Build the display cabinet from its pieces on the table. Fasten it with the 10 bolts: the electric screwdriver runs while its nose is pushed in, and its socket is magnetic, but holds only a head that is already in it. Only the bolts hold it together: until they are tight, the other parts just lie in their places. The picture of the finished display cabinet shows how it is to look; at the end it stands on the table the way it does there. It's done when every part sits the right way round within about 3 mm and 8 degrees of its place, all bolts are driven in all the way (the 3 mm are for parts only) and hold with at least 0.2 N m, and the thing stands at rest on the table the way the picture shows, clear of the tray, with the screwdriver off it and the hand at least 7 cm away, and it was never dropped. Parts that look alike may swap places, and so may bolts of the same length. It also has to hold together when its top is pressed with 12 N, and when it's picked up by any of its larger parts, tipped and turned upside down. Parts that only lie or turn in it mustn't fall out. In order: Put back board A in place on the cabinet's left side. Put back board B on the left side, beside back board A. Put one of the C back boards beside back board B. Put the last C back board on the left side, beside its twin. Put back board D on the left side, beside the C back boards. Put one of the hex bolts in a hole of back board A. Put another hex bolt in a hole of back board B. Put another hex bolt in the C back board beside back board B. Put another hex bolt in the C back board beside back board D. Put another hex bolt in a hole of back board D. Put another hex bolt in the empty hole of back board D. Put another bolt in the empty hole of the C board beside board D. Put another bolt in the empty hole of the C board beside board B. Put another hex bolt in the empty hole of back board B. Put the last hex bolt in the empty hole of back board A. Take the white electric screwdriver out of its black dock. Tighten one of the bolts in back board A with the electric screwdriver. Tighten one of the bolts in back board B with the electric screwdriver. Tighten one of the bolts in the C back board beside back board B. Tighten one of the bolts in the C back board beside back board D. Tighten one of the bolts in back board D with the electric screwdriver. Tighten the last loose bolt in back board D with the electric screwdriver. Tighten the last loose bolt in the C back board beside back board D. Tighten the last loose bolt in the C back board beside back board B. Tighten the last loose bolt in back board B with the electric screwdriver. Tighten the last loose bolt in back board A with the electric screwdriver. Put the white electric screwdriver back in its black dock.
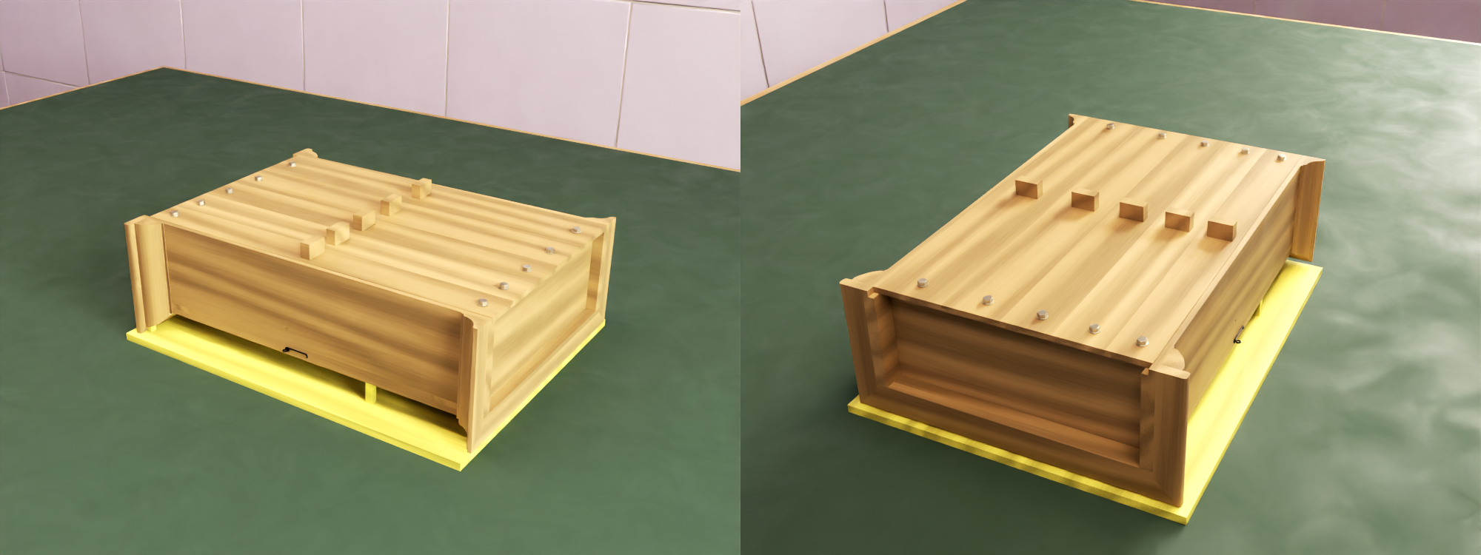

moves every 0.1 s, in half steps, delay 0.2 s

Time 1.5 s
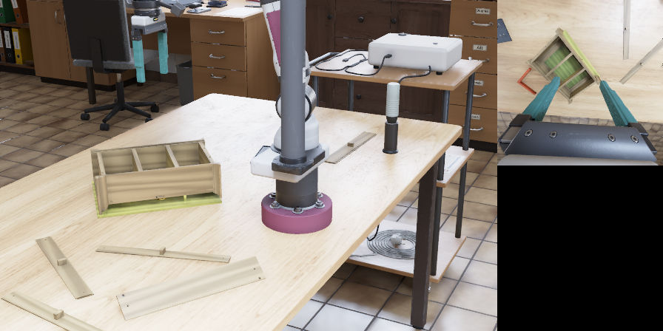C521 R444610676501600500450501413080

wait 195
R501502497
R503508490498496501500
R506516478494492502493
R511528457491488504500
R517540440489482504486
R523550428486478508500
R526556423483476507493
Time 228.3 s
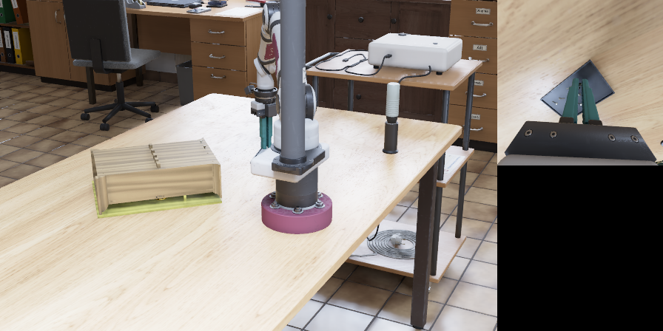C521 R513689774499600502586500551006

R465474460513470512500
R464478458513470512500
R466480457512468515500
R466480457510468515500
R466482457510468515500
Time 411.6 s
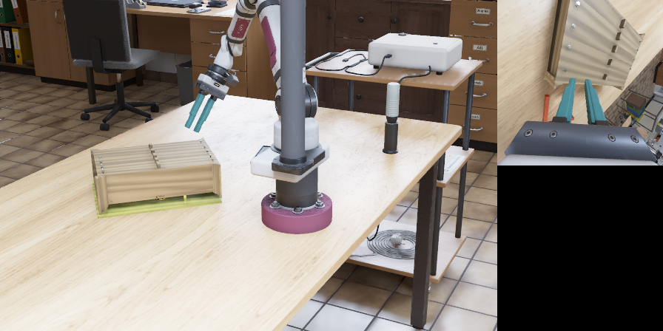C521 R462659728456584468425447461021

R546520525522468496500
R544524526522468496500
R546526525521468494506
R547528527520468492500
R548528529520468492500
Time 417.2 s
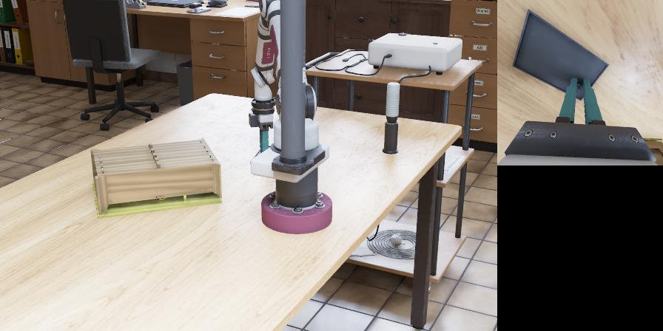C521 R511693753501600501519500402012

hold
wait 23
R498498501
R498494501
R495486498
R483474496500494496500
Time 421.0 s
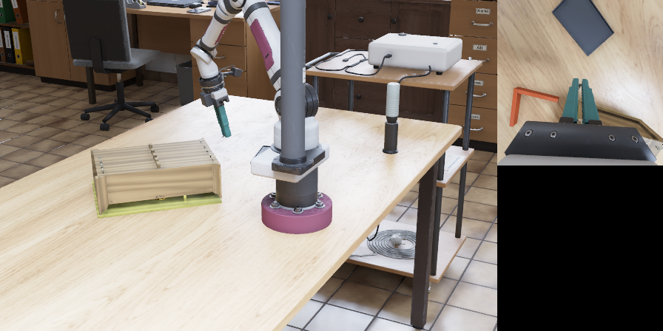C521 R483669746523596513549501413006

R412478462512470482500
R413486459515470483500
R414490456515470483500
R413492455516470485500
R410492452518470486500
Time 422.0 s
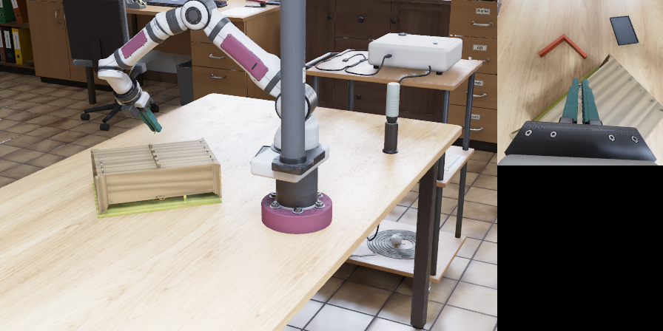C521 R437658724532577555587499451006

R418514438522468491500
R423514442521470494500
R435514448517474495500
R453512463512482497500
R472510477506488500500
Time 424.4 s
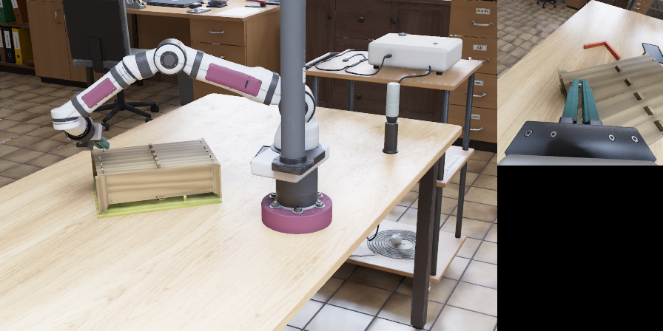C521 R406662705514555582599498484006

R484512519
R490512513
R496510506
R499508503
hold
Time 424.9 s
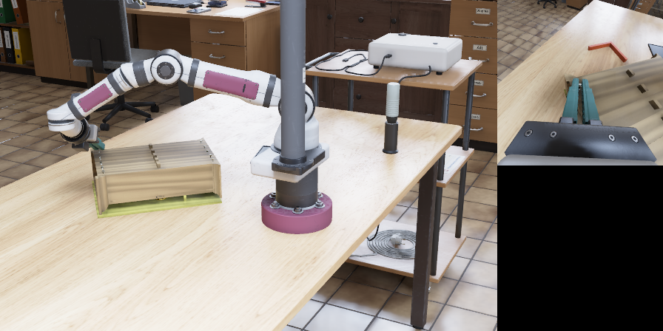C521 R402665710514555582599498484006

R501504502
hold
R501504504
hold
R499502503504500500500
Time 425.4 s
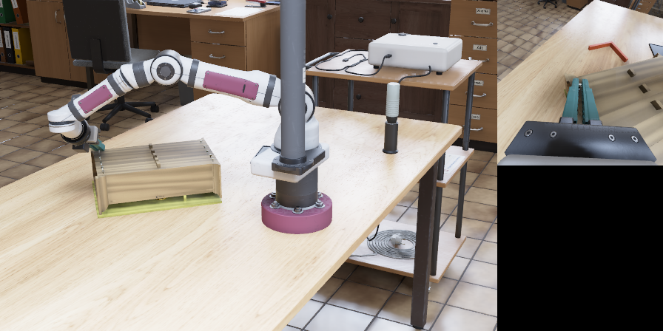C521 R402666711514555582599498485006

R499502503508500499500
R499502503510500498500
R499500503510500498500
R499500503510500498500
R499502503511500500500
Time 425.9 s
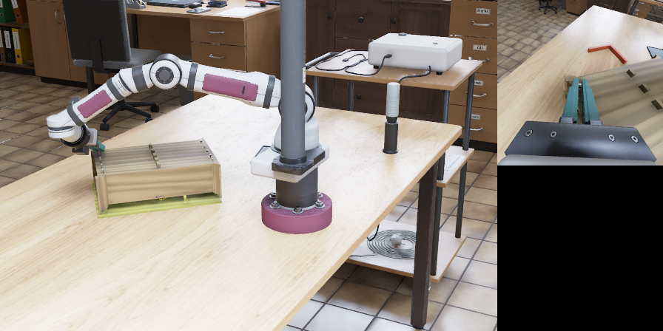C521 R402666711515551585599498484006

R499502503511498500500
R499502503510498498500
R499502503508500499500
R499500503508500499500
R498502501508500499500
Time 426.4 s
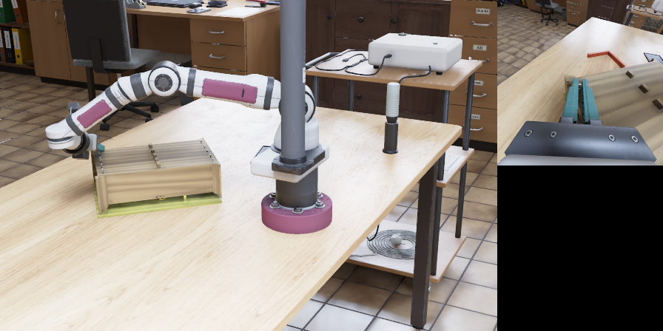C521 R402665710515543589599498485006

R498502501508500499500
hold
hold
R499502503
hold
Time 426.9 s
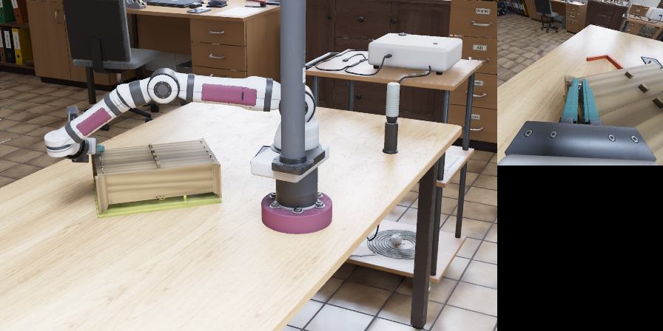C521 R402666710516537591599498484006

hold
hold
R499502503500500500514
R499502503500500500507
hold
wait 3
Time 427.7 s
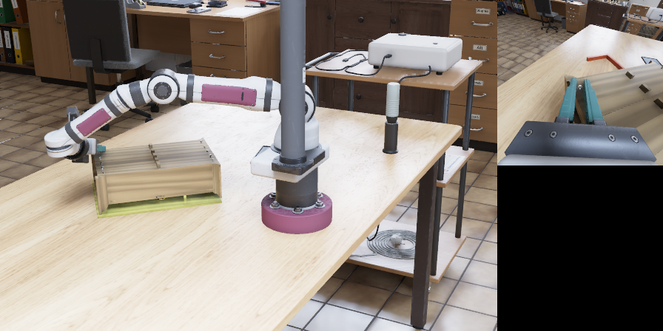C521 R402666710516537591599498484013

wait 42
R502496499
R504490499501500502500
R512482502500504504505
R527474509499510509500
R546470512497516514506
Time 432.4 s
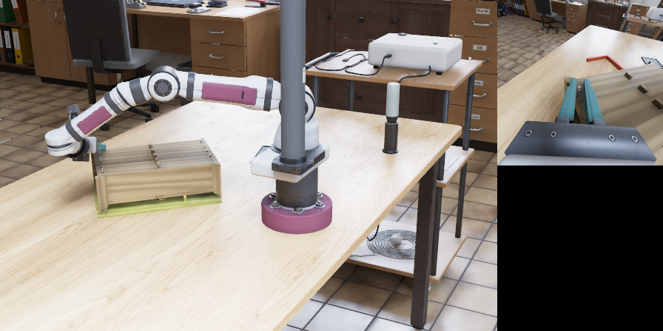C521 R403664710516538591599500483013

R563472514497522519500
R576476518496528523504
R581478520497530525500
R582478522497530525504
R582482522497532525500
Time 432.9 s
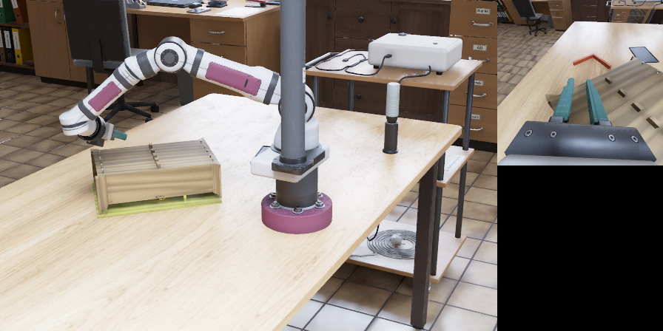C521 R418658714524543587593515467023

R582486522499532524503
R579490521499532524500
R576492519499532524504
R574492518501532523500
R574492518502530523504
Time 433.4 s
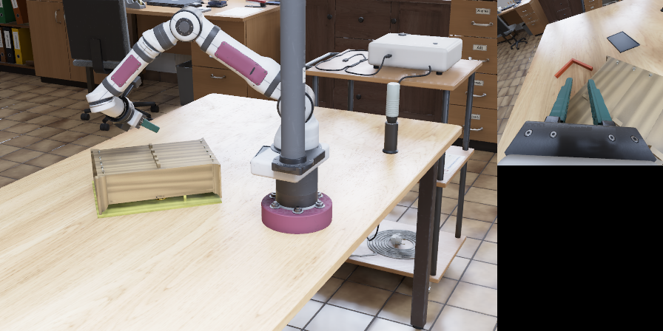C521 R438654719534552578576534444034

R574492518502530523500
R576492518503532525503
R575492516503532525500
R574490514502532523503
R571490517504532522500
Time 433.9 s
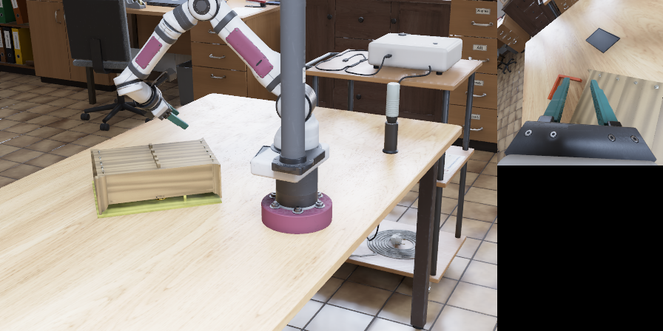C521 R458652724541559569549550428041

R569492518506532521504
R567494519506532521500
R567492517507532523503
R566490515507530523500
R566492515508530520503
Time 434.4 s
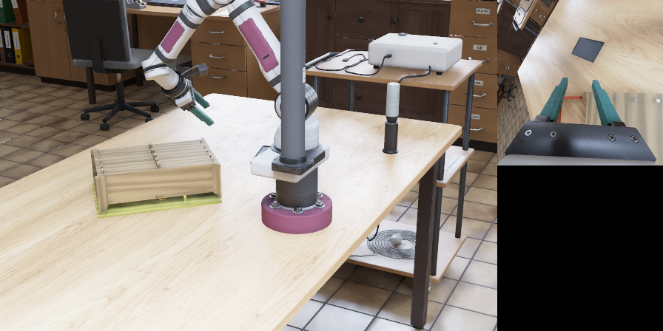C521 R476650729546566559516560421051

R565494517508532520500
R565494517508532520503
R565492517510532520500
R565492517510532520503
R567492517510532520500
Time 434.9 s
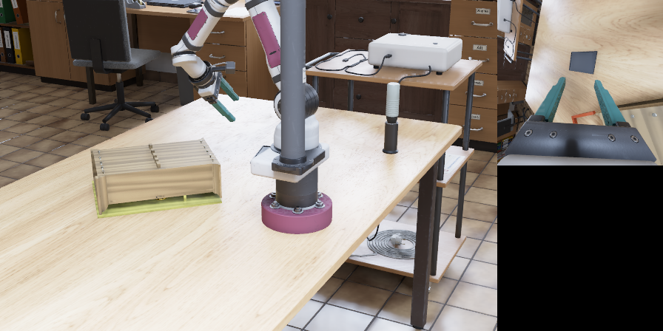C521 R493648733547572551482565426057

R567492517510532520504
R563490518512532519500
R563492518511532517503
R564492516513532516500
R564492516513532516500
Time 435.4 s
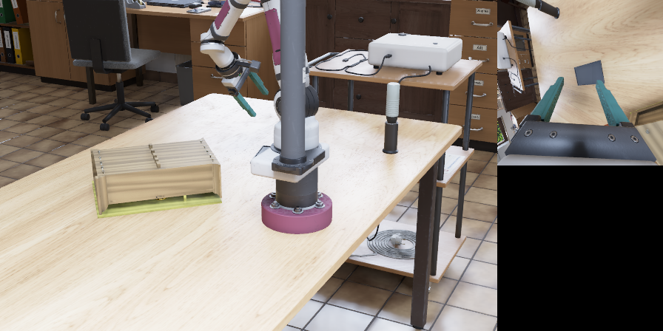C521 R509646738547577544450564442067

R562494516514532518500
R563494518514532518503
R562492516513532516500
R562492516515532516500
R562492516515532516500
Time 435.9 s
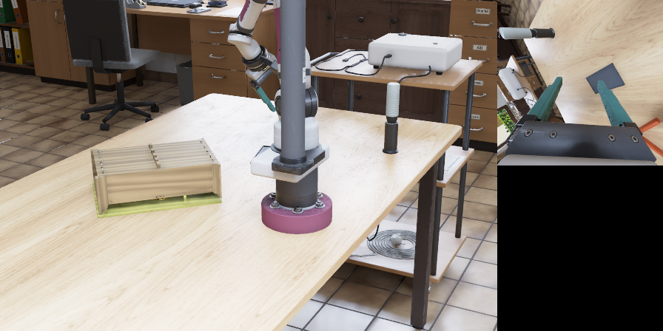C521 R527645743545580539424557469070

R562492516515532516500
R560492517514532514500
R559490518514532514500
R560490517517532515500
R560490517517532515500
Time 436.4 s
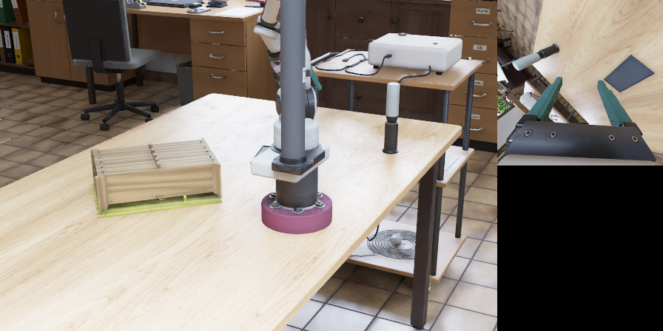C521 R542643747544582537412548496070

R560492517516532513500
R560492517516532513500
R560492517516532513500
R560492517516532513500
R562492516518532512500
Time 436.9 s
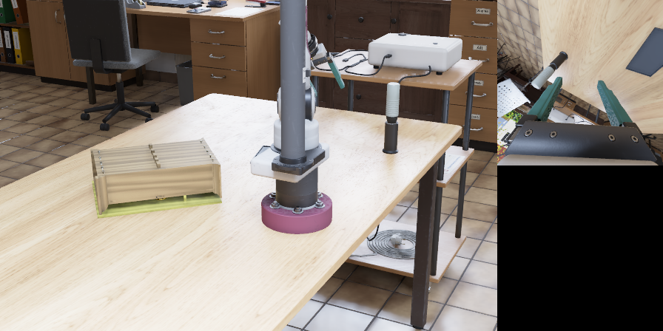C521 R557641751542583536410533528070

R562492514517532510500
R560492517517532510500
R560492517518532512500
R562492516518532512500
R560496517517532510500
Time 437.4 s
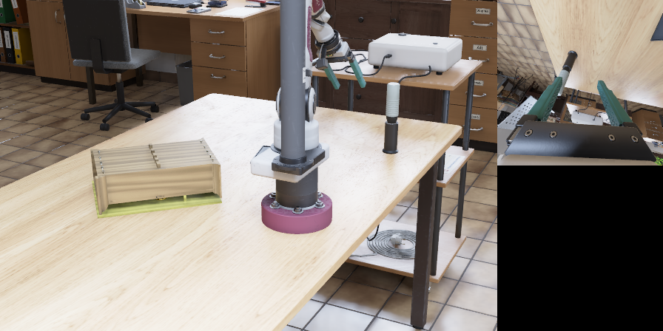C521 R574639756542583536421514559070

R557502519516528507500
R550514519513520506500
R540526521508512503500
R529532519504506500500
R518526514
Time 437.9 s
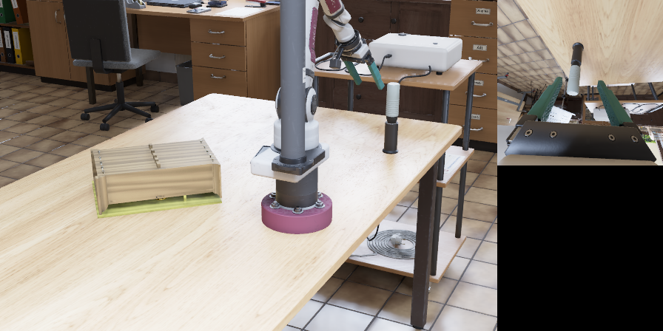C521 R587641761543583537434501575070

R512518508
hold
hold
hold
hold
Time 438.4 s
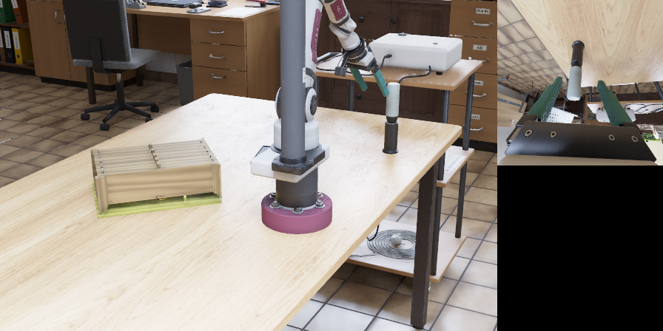C521 R591646763543582537435500576070

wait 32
R502492499
R507482495
R514478497
R520480501
R524496506
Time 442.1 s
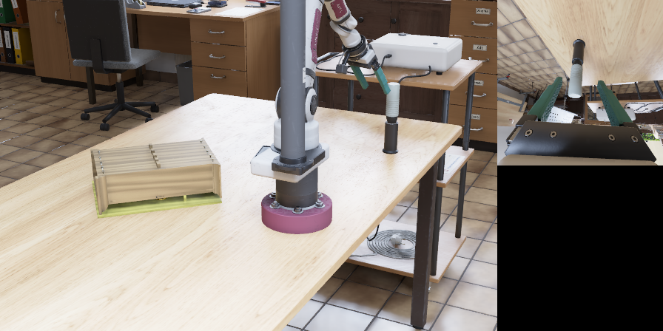C521 R592643763543582537435500576070

R524516512
R518522512
R513518510
R507510506
hold
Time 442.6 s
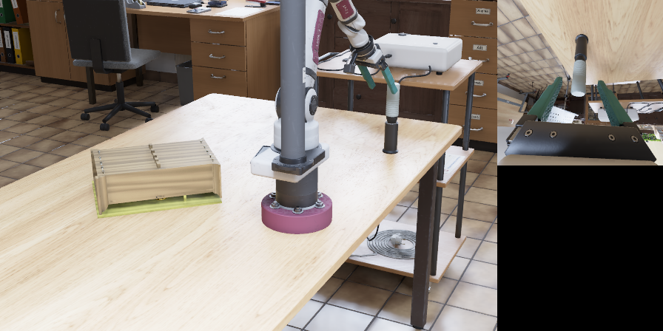C521 R597645765543582537435500576070

hold
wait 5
R500502500
hold
hold
hold
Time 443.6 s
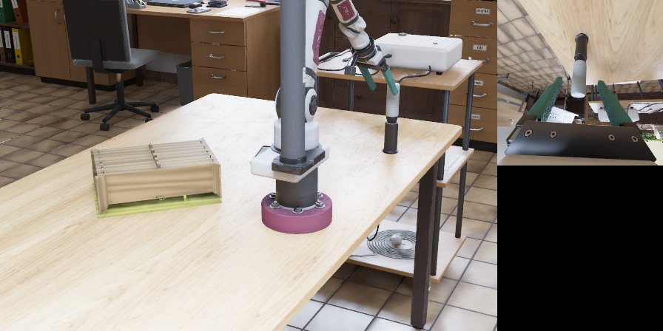C521 R597646765543582537435500576070

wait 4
R503502501500500500497
R506508504
R510518509500500500493
R516530513
R522538517
R524542518
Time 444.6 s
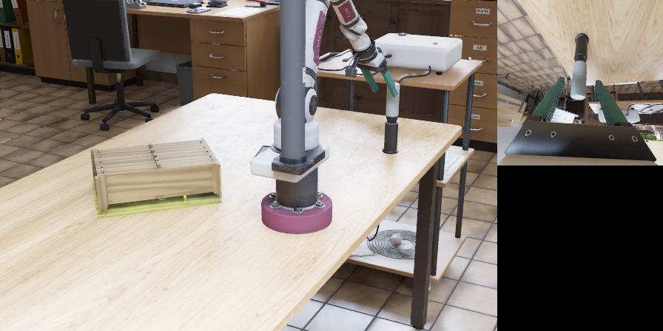C521 R599648766543582537435500576060

R524542518
R524542518
R524538518500500500503
R521532515
R515526511502500499497
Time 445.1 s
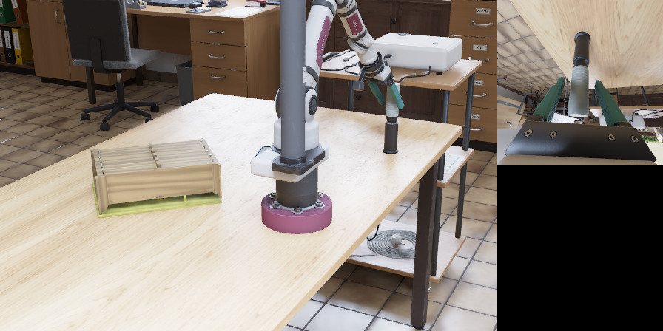C521 R605659771543582537435500576060

R509516507
R503508503
hold
R500500500
hold
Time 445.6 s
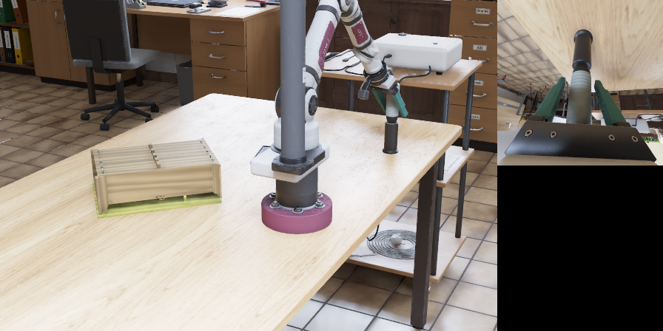C521 R608665774543582537435500576058

R501500502500500500460
R501500502500500500460
R500500500500500500460
R499500498500500500490
R499500498500500500490
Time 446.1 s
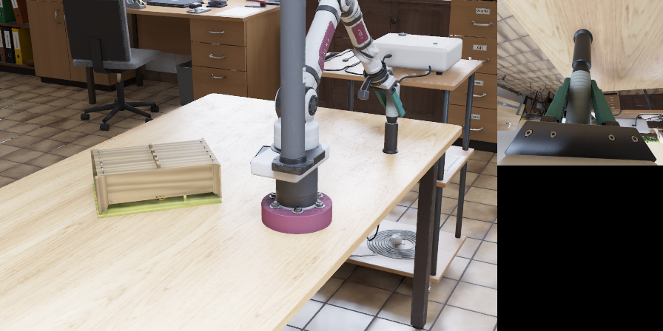C521 R608665774543582537435500576037

R499500498500500500490
hold
hold
hold
hold
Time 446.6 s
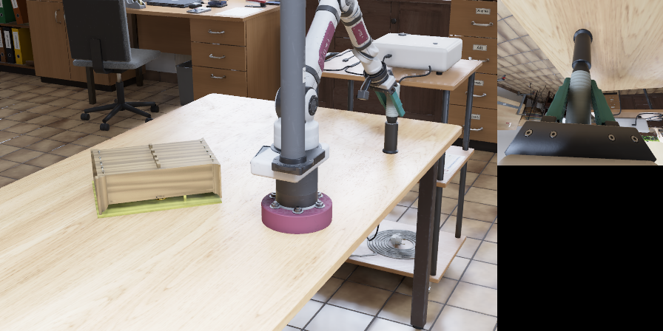C521 R608665774543582537435499576037

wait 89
R499496498
R499486498
R500466500
R501442502
R501424502
R503414501
R496414500
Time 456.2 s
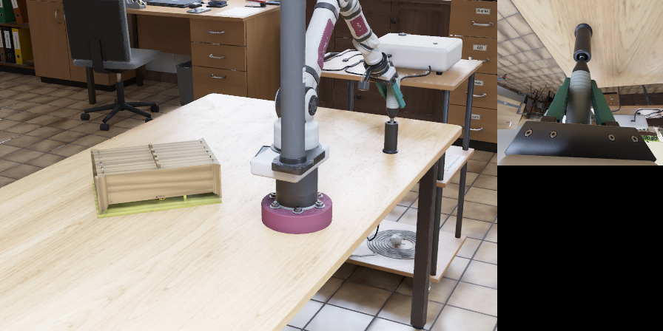C521 R608657774543582537435500576037

R481424495
R461440489
R438462479
R418480472
R408492469498500501500
